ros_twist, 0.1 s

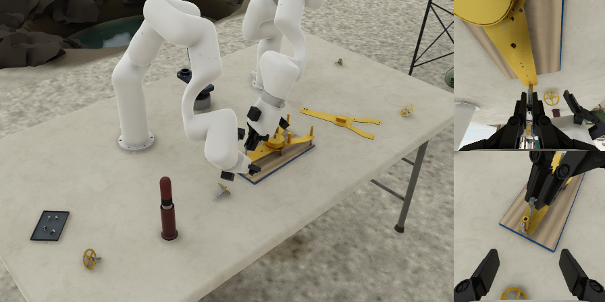R 467 -205 67, -34 59 -73, 87 50 0, 89. L 439 -120 108, -10 -40 -91, 98 -22 -1, 8. Camera 1324 -1012 1020, -60 53 -60, 65 76 2

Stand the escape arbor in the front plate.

right_twist: {linear: {x: 0.000, y: 0.000, z: 0.000}, angular: {x: 0.00, y: 0.00, z: 0.00}}
right_gripper: {position: 0.089}
left_twist: {linear: {x: -0.003, y: -0.010, z: -0.021}, angular: {x: -0.06, y: 0.00, z: 0.04}}
left_gripper: {position: 0.000}
